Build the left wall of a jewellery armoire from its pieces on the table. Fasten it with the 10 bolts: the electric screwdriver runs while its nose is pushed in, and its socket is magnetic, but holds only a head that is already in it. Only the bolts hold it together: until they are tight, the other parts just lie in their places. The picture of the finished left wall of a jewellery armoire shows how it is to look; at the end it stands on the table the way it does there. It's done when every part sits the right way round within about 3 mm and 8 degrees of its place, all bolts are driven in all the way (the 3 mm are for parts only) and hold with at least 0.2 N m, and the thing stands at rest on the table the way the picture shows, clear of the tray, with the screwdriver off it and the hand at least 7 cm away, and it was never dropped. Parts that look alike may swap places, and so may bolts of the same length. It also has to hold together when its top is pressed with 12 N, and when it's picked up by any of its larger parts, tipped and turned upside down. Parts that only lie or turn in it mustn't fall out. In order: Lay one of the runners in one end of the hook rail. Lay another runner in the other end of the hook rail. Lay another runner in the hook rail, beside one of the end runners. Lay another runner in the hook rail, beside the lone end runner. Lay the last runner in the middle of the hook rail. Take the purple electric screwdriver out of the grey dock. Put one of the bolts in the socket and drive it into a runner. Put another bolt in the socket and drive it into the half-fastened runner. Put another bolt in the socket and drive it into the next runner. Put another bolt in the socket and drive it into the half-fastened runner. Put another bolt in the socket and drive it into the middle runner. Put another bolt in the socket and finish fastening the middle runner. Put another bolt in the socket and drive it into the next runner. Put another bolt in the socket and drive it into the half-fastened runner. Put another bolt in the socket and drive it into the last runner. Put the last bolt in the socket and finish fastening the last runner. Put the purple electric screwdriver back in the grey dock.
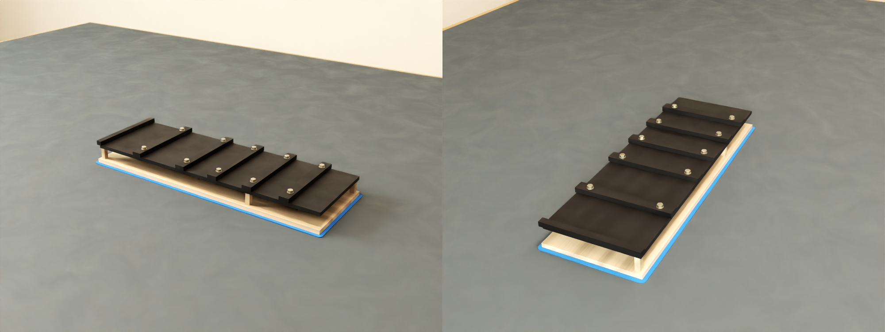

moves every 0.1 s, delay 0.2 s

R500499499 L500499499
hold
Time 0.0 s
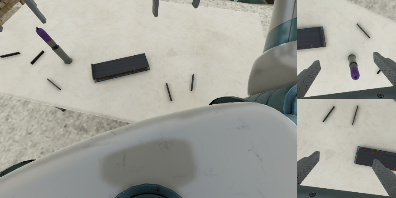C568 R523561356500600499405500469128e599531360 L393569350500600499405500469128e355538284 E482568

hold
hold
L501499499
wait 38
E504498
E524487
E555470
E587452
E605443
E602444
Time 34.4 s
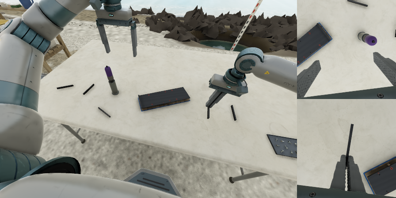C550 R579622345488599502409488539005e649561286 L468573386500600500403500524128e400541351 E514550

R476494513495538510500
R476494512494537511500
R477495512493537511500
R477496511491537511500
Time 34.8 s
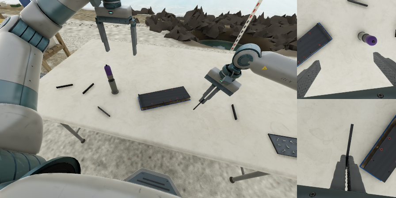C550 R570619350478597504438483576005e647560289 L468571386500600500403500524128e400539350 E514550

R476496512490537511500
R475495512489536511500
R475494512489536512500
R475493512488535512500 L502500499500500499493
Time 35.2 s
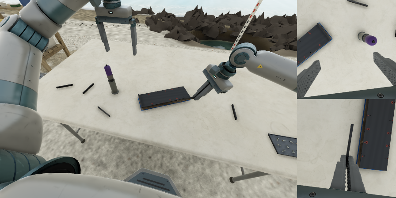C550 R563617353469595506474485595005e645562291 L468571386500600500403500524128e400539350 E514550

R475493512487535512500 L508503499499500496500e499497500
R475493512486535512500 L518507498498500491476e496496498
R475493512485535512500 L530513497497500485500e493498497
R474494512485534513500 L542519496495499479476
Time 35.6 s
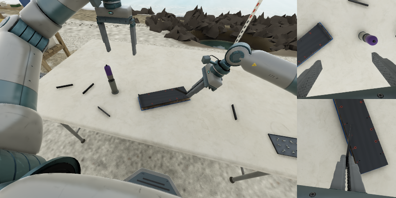C550 R553616358459591508523502597005e642565294 L469571386501600499403501524121e400540350 E514550

R476493512484533513500 L552523497494499474500e496526501
R477494512483533513500 L559527497493499471477
R477493512482532513500 L560527498493500469500
R477493512481532513500 L558528498493500470486
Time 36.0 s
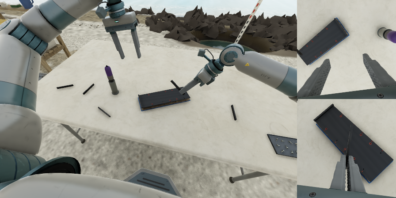C550 R545615363450586511558525577005e639567297 L482579386522597494405523523079e398543350 E514550

R477493512480531514500 L555529498494499473500
R476494512479531514500 L552531497495499478492
R476496512479530514500 L549532495497499483500e513539502
R478496511479528513500e491507509 L544530495498500487500
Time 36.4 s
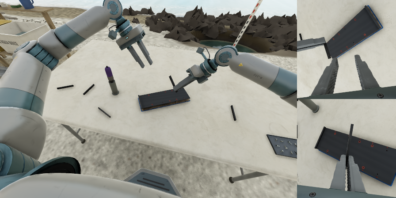C550 R538614367443581512575546547005e636570299 L500588385550585487417552520040e398560350 E514550

R480495509482524512500 L536528494499500492500
R484494508485519510500 L529524494499500495500
R488496505489513507500 L521519494
R493498503493508504500 L515514494500499498503
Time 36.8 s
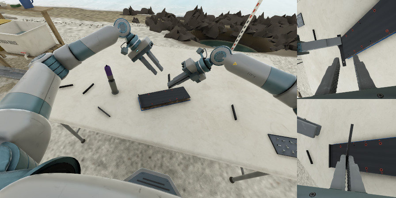C550 R529611372434574514575567501005e633570302 L517599384567573484429569516032e402570350 E514550

R496498501497504502500
L503503497500500499495
L500499499500500500500
L500499499
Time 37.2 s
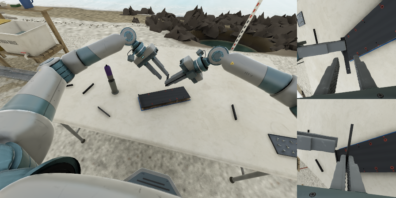C550 R525610373431571515569570484005e632571303 L523605383569571484431571516035e405574351 E514550

hold
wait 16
L501500499
L504503498
L507506497
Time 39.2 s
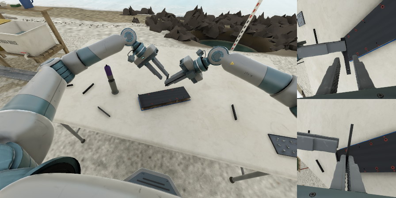C550 R525610373431571515569571484005e632571303 L524605383569571484431571516031e405574351 E514550

L510508495
L511509495
L510508495
L507507496
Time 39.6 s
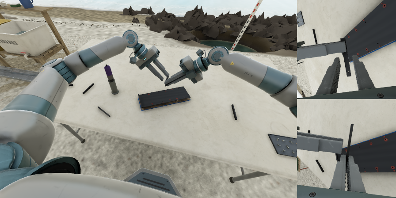C550 R525610373431571515569570484005e632571303 L526607382569571484431570516031e407575351 E514550

hold
hold
hold
L500499499500500500469
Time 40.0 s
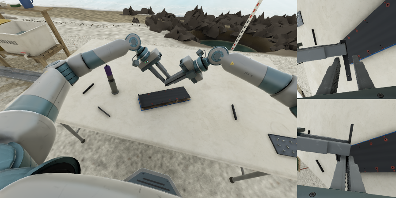C550 R525610373431571515569571484005e632571303 L528609381569571484431571516031e408577351 E514550

hold
hold
hold
R500499499
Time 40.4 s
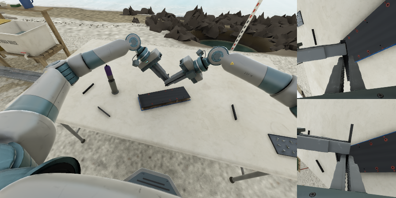C550 R525610373431571515569571484005e632571303 L528609381569571484431571515011e409577351 E514550

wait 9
R500499499500500500521
hold
hold
hold
R502497498
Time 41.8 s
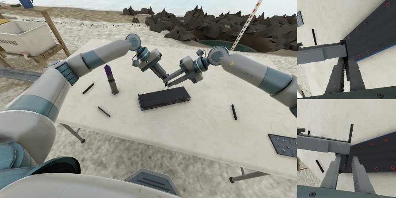C550 R525610374431571515569571484027e632571303 L528609381569571484431571516011e409577351 E514550

R506492497
R515484495
R525475492
R537474489499500498500
R547478486498500494500
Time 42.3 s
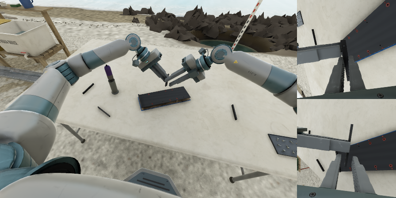C550 R528606373431571515569571484026e633570302 L528610381569571484431571516011e409577351 E514550

R553490484497500490500 L498500498500499502500
R555504483497500486500 L495502495500497506500
R557515482496500484500 L489506490499495513500e502482504
R559522482495500482500 L483512485497491521500
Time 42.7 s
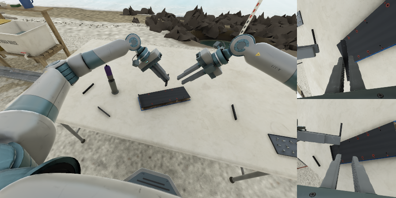C550 R544600368437576514574565482026e641564296 L528610381568572484430570515011e408577351 E514550

R560523483495500482500 L477515482497487527500
R559524483495500481500 L473518480498485531500
R558523485495501481500 L471516480499483532500
R557522486495501481500 L471515479501482532500
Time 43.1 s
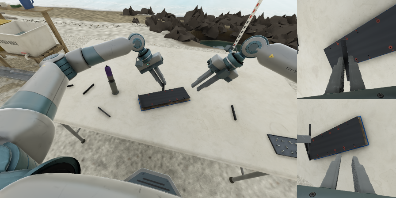C550 R565609363454588510586548479026e647560289 L522615376550586489414551504011e409571353 E514550

R556523486495501481500 L472516481502482531500
R556524485496500481500 L475519483503484528500
R554523484496500482500 L480522487503487522500e527492507
R550519484496500483500e506495492 L487524491502492514500
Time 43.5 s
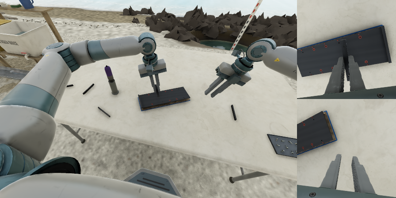C550 R585617358474596505594526476026e650558285 L512621369516599497403516484011e416561357 E514550

R542514486497501486500 L493523495502496507500e511506502
R533511488498500488500 L496518497
R524507491498500491500 L498510499
R516507493498500494500 L499505499500500500500
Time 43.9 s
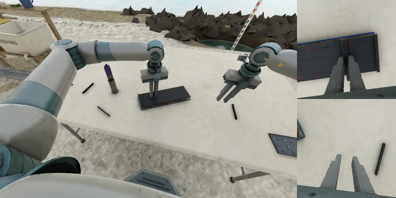C550 R602622353493600501597508475026e652554281 L508628367500600500403500475011e423559358 E514550

R509504496499500496500
hold
R501500499500500499500
hold
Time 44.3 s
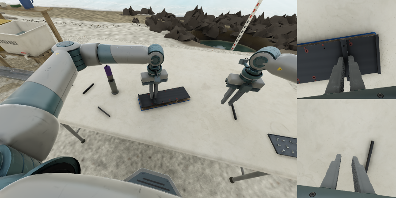C550 R607626351499600499597501475026e653554279 L508631367499600500403500475011e423561358 E514550

R499499499
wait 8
L497500499
L494501499
L491502499
L489502498
L490503499
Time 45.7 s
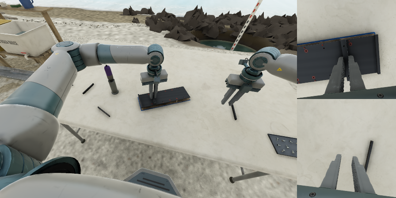C550 R608626351500600499597500475026e653554279 L507631367499600500403499475011e423561358 E514550

L493503499
L496503499
L497503499
L498502499
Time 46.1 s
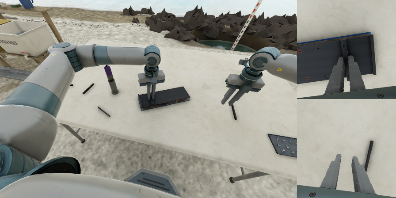C550 R608626351500600499597500475026e653554279 L504632366500600500403500475011e420562358 E514550

L499502498
L499501498
L498501499
hold
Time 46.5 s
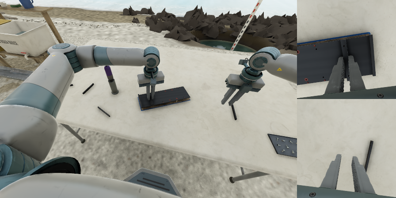C550 R608626351500600499597500475026e653554279 L504633366499600500403499475011e419562357 E514550

hold
L499500500
L500500500
hold
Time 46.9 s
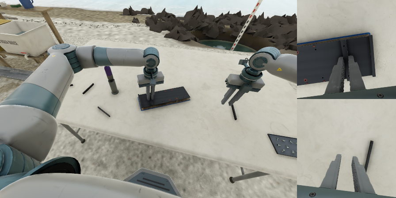C550 R608626351500600499597500475026e653554279 L503634366500600500403500475011e419563357 E514550

L500500499
L499501498
L499502499
L498503499
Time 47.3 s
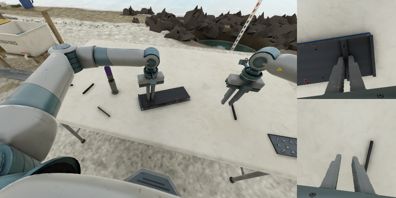C550 R608626351500600499597500475026e653554279 L504634366499600500403499475011e419563357 E514550

L498503499
L498504499
hold
hold
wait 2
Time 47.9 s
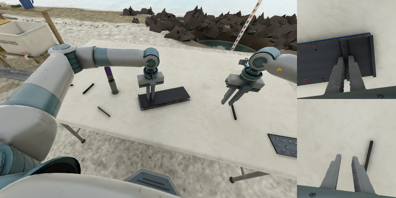C550 R608626351500600499597500475026e653554280 L504634366500600500403500475011e419563358 E514550

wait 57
L499502499
R500499499 L499500499500500500515
R504500495 L499500499500500500513
R510502489 L499499499
R520505479 L500495500
R527509471 L499489500
R529514470500501500500 L499479499
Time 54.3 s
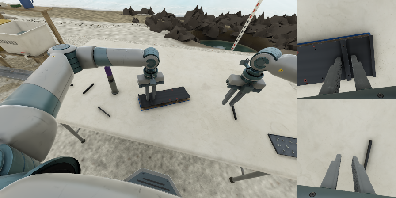C550 R609626351500600499597500475026e654555278 L504634366500600500403500475024e419563357 E514550

R525519474 L498471498
R517524483 L499470499
R510525490 L500475500
R504521496 L500482500
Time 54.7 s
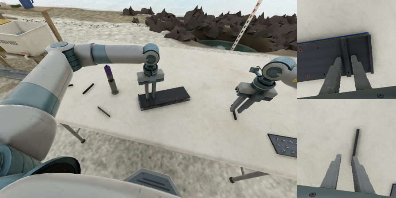C550 R619631341500600500597500475026e660557267 L503628366500600500403500475024e418560358 E514550

R501515498 L500487500
R499508499
hold
hold
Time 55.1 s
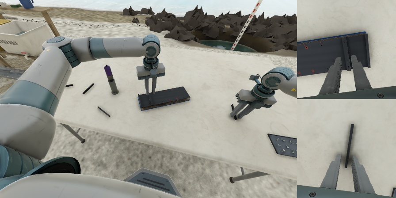C550 R622639338500600499597500475026e660560264 L503621366500600500403500475024e419556358 E514550

hold
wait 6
R499498499500500500474
hold
hold
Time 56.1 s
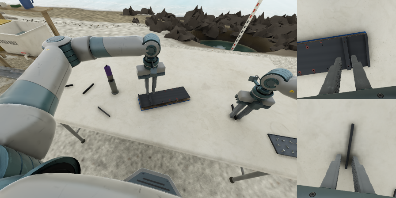C550 R622640338500600499597500475026e660560264 L504620366500600500403500475024e419556358 E514550

hold
hold
R499499500
hold
hold
R499499499
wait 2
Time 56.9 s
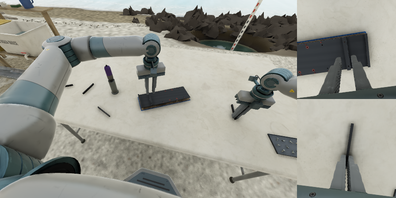C550 R621640339500600499597500475005e660560264 L504620366500600500403500475024e419556358 E514550

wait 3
R500493500 L500498500500505499500
R500485500 L500496501500511498500e498497500
R498471501501497500500e500489502 L501494503500521496500
R493460502501494501500 L501492505500529494504
R484455508501485503500 L502489506500535492500
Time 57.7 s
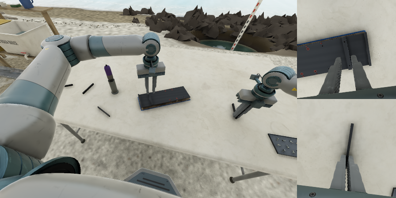C550 R622636339500600499597500475005e661559264 L504619367501600500402501482024e419554358 E514550

R473461513502475506500 L502490505500538491497
R465473518503467508500 L502490506502538491500
R462484520504464508500 L503490506503538490500
R460491520506463508500 L503490506504538490500
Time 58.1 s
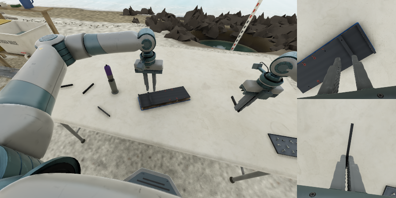C550 R616623342495600501600505495005e660554266 L505616369510599497403510524025e415554357 E514550

R460493520507463508500 L502489506505538490500
R460492520509463508500e489503521 L502489507506537490500
R461492521509463508500 L502489507507537490500
R461492521511463508500 L502490507508537490504
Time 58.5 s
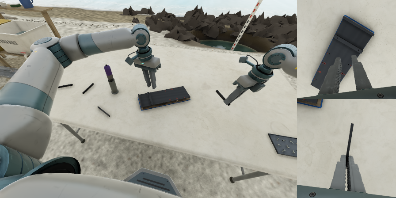C550 R604620348486599503593512534005e657555273 L506613371519598495422518560025e410556355 E514550

R460495520512463507500 L502491506509537490500
R459495520513463507500 L503490506510536489497
R459495520513464507500 L504489506510536489500
R461494520514464507500 L503489507511536489500
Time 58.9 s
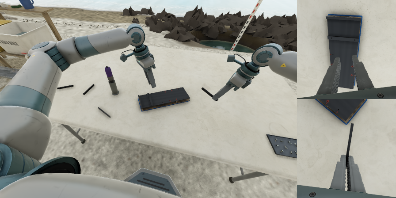C550 R589620356474596506563513577005e653559280 L507612374529595493464518592029e407559354 E514550

R462495520516465506500 L503490507512536489500
R462494521517465506500 L502489507513535488500
R462493521518466506500 L503488507514535488500
R461492521518466506500e483509521 L502489506515534488500
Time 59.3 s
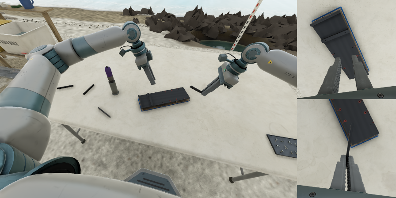C550 R575618363463593508524501597005e648562287 L508609376538592491508507599026e405562353 E514550

R462492520519466505500 L502489506516534488505e494507497
R462492521521467505500 L501489506517533487500
R461492522522467505500 L502487506517533487497
R461494522523468505500 L502488506518532487500
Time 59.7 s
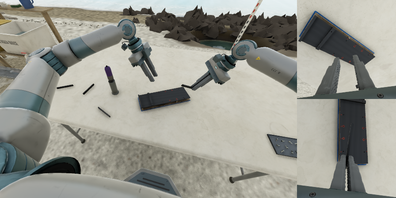C550 R562615371453588510483480597005e643565293 L509604379547588489547486587031e402564351 E514550

R461495522523469504500 L503487505519532487500
R463495522524470504500 L503488506520531487500
R463494521525470504500 L504489506520531487500
R464494521525472504500 L505491505521530486500
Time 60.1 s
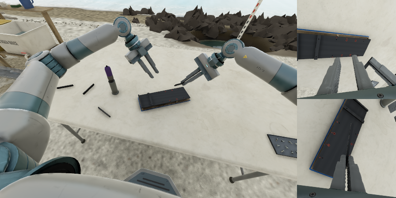C550 R550613378444582512454458578005e636569300 L510601381555583487570464562028e401567350 E514550

R465495520524474503500 L508493504522530486504
R469495516521478503500 L514500503522528486500e506515500
R475496512518482502500 L520506501521526487497
R483496508513487502500 L525514498517520490500
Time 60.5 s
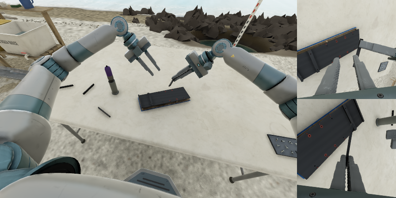C550 R536612386435575514434435539005e628575306 L512597383563576485577439516032e401571349 E514550

R488497505509492501500 L526518496512513493500
R493498502505496501500 L522518495506507496500
L516514495503503498500
L509508497
